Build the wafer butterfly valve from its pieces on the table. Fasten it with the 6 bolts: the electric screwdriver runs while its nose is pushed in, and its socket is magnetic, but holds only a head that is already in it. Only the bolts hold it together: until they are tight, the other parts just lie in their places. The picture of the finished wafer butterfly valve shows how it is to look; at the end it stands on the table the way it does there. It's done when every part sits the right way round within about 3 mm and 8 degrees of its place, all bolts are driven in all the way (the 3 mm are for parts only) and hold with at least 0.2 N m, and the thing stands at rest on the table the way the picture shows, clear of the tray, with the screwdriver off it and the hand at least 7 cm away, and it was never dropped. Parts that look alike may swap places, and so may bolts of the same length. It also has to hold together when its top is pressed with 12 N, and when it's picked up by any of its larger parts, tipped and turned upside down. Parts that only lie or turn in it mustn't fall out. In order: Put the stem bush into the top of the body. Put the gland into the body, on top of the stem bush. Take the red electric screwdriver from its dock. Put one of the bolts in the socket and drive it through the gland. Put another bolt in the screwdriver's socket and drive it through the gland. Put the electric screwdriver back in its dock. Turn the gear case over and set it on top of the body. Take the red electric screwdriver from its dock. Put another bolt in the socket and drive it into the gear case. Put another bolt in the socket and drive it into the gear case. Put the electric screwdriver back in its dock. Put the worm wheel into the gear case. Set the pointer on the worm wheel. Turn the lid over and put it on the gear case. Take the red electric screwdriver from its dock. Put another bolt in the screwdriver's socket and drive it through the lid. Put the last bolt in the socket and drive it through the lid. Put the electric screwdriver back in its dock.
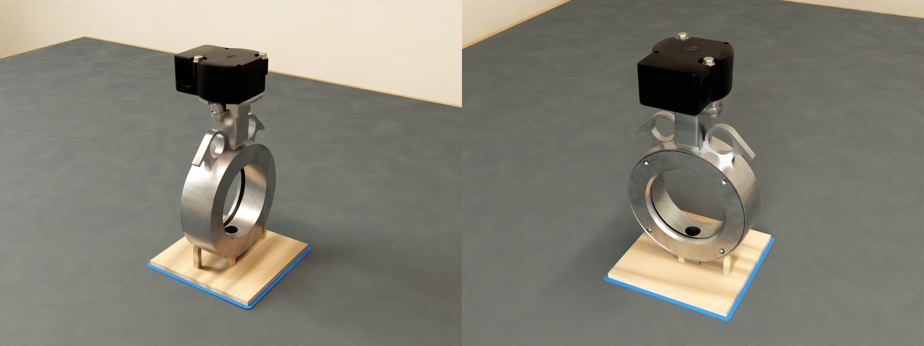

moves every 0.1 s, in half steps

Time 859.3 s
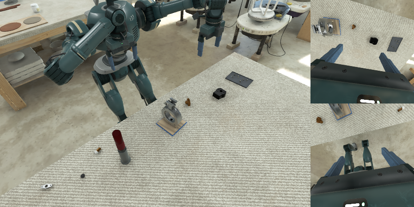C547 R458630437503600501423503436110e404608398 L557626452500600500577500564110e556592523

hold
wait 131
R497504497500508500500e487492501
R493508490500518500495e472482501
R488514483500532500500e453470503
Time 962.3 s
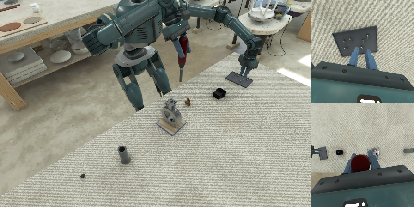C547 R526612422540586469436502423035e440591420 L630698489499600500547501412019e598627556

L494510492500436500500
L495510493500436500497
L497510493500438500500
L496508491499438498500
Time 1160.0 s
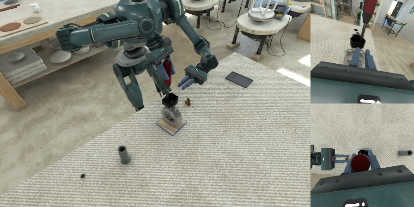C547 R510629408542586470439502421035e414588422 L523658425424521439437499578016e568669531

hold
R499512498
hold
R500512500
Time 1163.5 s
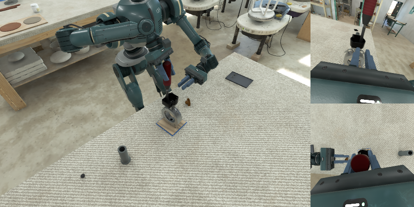C547 R510630408542586470439502421035e414589422 L523658425424521439437499578016e568669531

hold
hold
hold
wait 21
L502500499
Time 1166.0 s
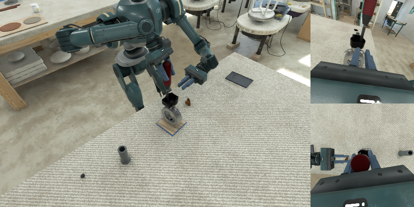C547 R510630408542586470439502421035e414589422 L523658425424521439437499578016e568669531

R500510500 L506500504
R500502500 L510498509
R502488499 L521494517
R502474499 L530488528
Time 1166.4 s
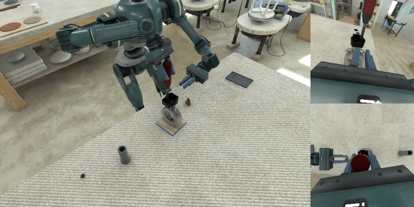C547 R510629408542586470439502421035e414589422 L525657427424521439437499578016e570668533

R500462500 L536480541499500503500
R497454499 L540470550
R490466491500504500500 L542466556497500503500
R478480481501508502500 L543462557497502503500
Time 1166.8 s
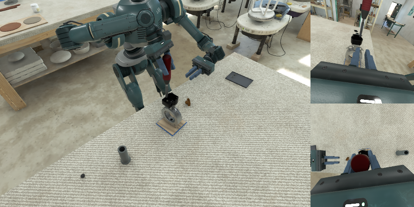C547 R509621407541586470438502421035e415586423 L534651437424519438437498577016e576668542

R460496465503514503500 L543462562497502503500
R443510451504520505500e467510504 L542460565495500504500
R436518441502522505500 L540460565495500504500
R436520439502524504500 L543462566497502503500
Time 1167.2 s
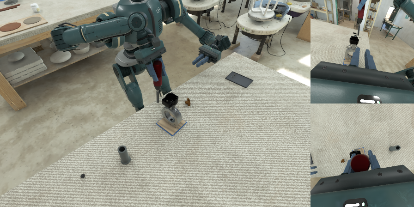C547 R498623397534588467428502430035e409589423 L544642452423515438437499577016e580666554

R435524437502524504500 L546462565497502503500
R434526435502524504500 L545462563495500504500
R434524435501524502500e470518507 L542464560498500505500
R434522435500526500500 L538468555498502505500
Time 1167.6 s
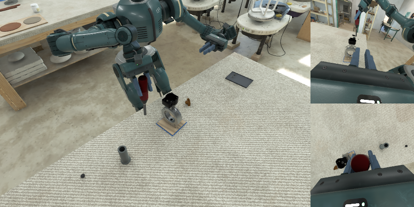C547 R483629382525589463416501445035e401594424 L554634466423512437437498577016e584662566

R437520436498524501500 L527478541
R439520435498524501500 L518486525498500501500
R437518438497524497500 L508492512
R436520439495524498500
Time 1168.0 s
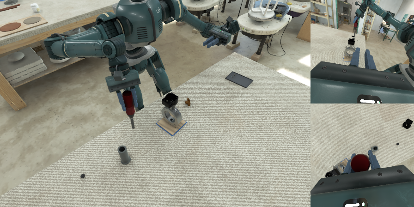C547 R469633368519589458408501462035e396599426 L558630472423510437437499578016e584661571

R438518440495522498500 L500500500
R445516446494520496500e484510507
R457512458494516496500
R473504473497510497500
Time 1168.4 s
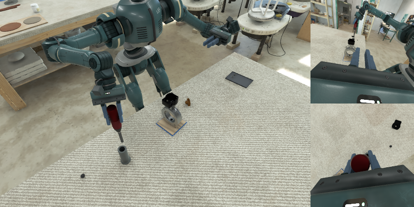C547 R457638356514586452403502476035e393601427 L558630472423510438437499578016e584661571

R488500488
R497498497
hold
hold
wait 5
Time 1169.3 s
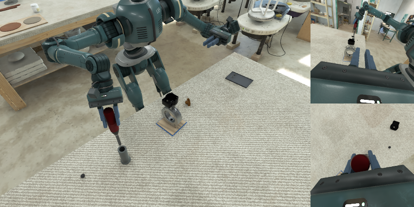C547 R455638354513586451403502478035e392602427 L558630472423510438437499578016e584661571

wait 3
R501504502
R501512502
R500526500
R500542500
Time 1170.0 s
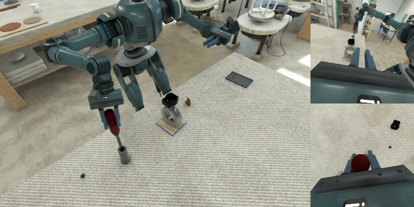C547 R455641354513586451403502478035e392603427 L558630472423510438437499578016e584661571

R501550502
R501552502
R501552502
R500552500
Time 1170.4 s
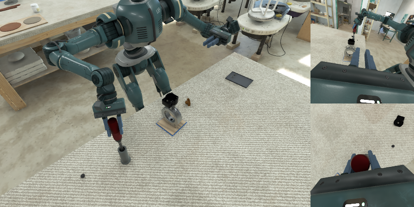C547 R456653354513586451403502478035e391606427 L558630472423510438437499578016e584661571

R498552501
R499550503
R499546503e502504499
R501542502
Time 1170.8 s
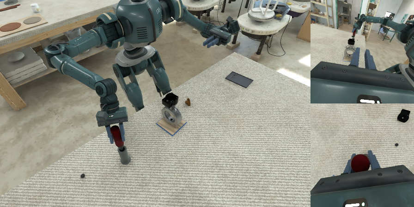C547 R455666354513586451403502478035e391608426 L558630472423510437437499578016e585661571

R501530502
R499522503
R499514503
R500508500
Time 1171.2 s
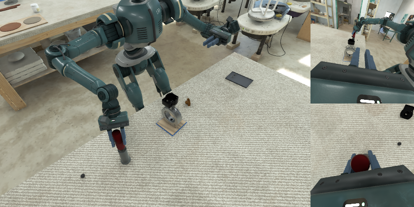C547 R455671354513586451403502478035e392609426 L558630472423510438437499578016e585661571

hold
hold
hold
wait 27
R500504500500500500531
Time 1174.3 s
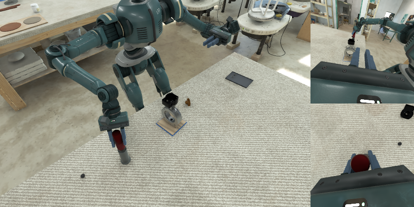C547 R455671354513586451403503478035e392610426 L558630472423510438437499578016e585661571

L498506496507498501500
L497516493517498503503
R503492501 L496526491533494505500
R501484502 L492536488549490507503
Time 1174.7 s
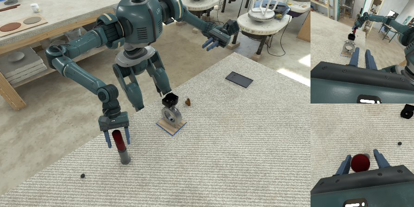C547 R456671354513586451403502478066e392610426 L557635470424519438435482574022e586659571

R499474503 L491542484557488510500
R498464505 L492542482557486510503
R499454507 L491544484557482510500
R500450509 L489544485558478507503
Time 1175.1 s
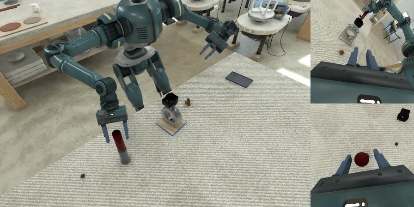C547 R455662356514586451403503478066e390609427 L555645467429541442430449550028e590652569

R502452510502502499500 L491544484557476505500
R504454514504504498500 L491542484555474506503
R514462527511508491500 L492544486553470507500
R528472544521516482500 L492542486553468505503
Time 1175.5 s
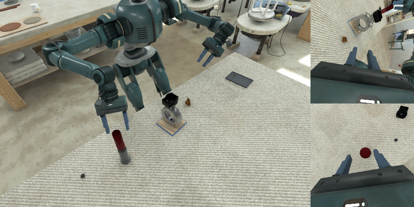C547 R458653361516588455402509483066e389607428 L553655463439561450426433509034e593647563

R541480558529522476500e507484497 L494542485551466501500
R550484568536526473500 L495540483549462502500e499488459
R555488574542526471500 L495540485548460500500
R556488576543526470500 L494540485546458499505
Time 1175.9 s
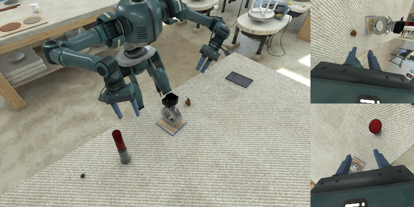C547 R469649376528593477405531508066e391605427 L552664459451578460431438463038e593644554

R555486574546524471500 L494538485542456497500
R557486573547522473500 L494540485541456495503
R553488570548520474500 L494540487541454493500
R551490571550518474500 L494538487538450492503
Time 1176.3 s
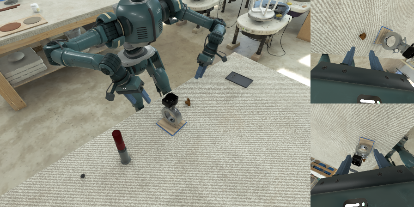C547 R482646393545589504417541537066e393605426 L551673456467590473449459424045e592642543

R551486571550516474500e502502499 L494538487535450491500
R551484571550514475500 L494538487533450490503
R551480571552512475500 L494538487529448487500
R549478570553510476500 L496538486528448483503
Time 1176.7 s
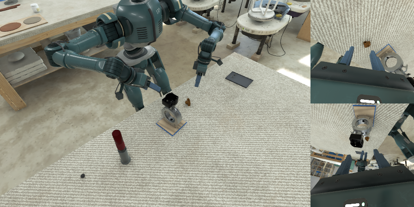C547 R493641409563572530429536561066e393606426 L550682454484598486481483403051e588641532

R548478568553508476500 L496538486526448484500
R550478568553508476500 L494536487523450483500
R550476568554506474500 L493528490518460486500
R545476567554504474500e508516494 L495516493511472491500
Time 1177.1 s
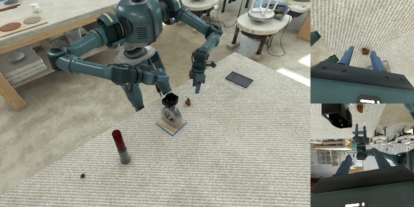C547 R504636424575542550438520576066e394611424 L549689452498600499514499401051e581642521

R544478564550502475500 L499508498507486495500
R541478558547500477500 L500502500501496497500
R532484543537498484500
R520488526526500489500
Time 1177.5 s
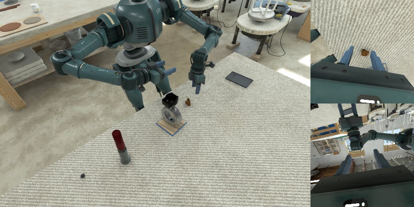C547 R512631435579514559440504580066e397615422 L549689451500600500518500402051e580642519

R508494514515500494500
R502498505
hold
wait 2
B500499500
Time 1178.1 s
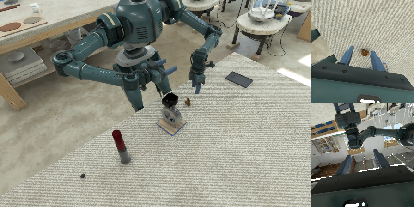C547 R513630436580510560440501580066e398616422 L549689451500600500518500402051e580642519

B500493500
B500484500
B500477500
B500475500
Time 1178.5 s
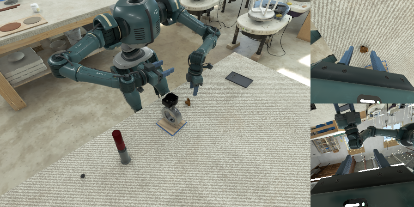C547 R508630432580510560440501580066e393616418 L545689448500600500518500402051e575642516

B500478500
B499484500
hold
hold
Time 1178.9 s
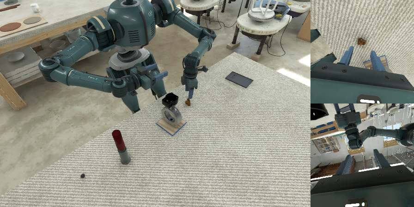C547 R502630428580510560440501580066e388616414 L538689443500600500518500402051e569642511

hold
hold
hold
hold
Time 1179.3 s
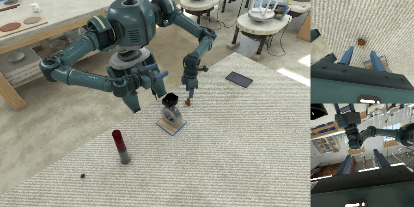C547 R503630428580510560440501580066e388616414 L539689444500600500518500402051e570642512

hold
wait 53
L500508500
L500518500
L498536501
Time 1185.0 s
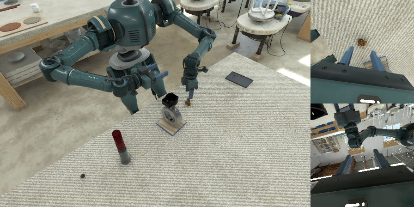C547 R503630428580510560440501580066e388616414 L539691444500600500518500402051e569642512

L496550500
L496552500
L497544499
L498538501
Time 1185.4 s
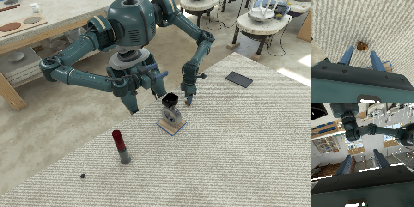C547 R503630428580510560440501580066e388616414 L538702444500600500518500402051e568647512

L500530500
L500528500
L498526501
L500520500
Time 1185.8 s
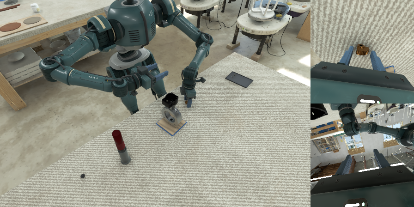C547 R503630428580510560440501580066e388616414 L538708444500600500518500402051e567650513

L501512497
L499506498
L500502500
hold
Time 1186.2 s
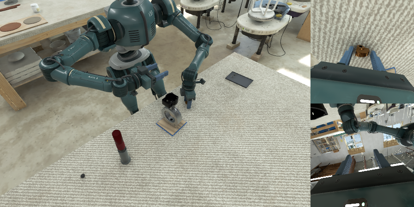C547 R503630428580510560440501580066e388616414 L538710443500600500518500402051e566650513

L501500502500498500491
hold
hold
L502500499500500500491
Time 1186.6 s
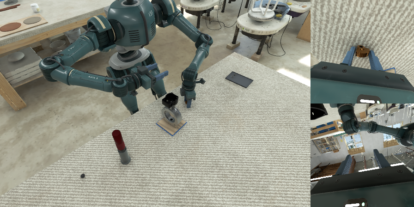C547 R503630428580510560440501580066e388616414 L538710444500600500519500402038e566650513

hold
L500500500500500500491
hold
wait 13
R500500500500500500503 L500498500
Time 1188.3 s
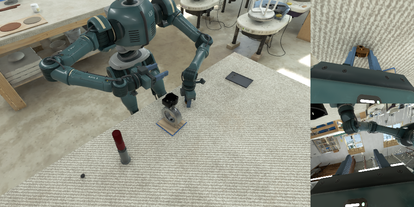C547 R503630428580510560440501580066e388616414 L538710444500600500519500402035e566650513

R503500503503502507500 L500490500
R507500506509502516491 L502480499500502500500
R514500511515504528500 L502462499499506503500
R520500515520508541491 L498448501497512503500
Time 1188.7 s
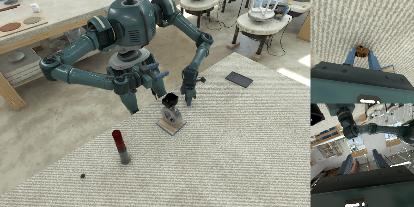C547 R505631429579516559442489581060e389614414 L538706443499600500517500401035e567649513

R523500516524510549500 L496446502493528505500
R521504517525512550496 L494450501491544509500
R521504517525516550500e527448497 L496452500487554510500
R521502517525518550495 L493454499484558509500
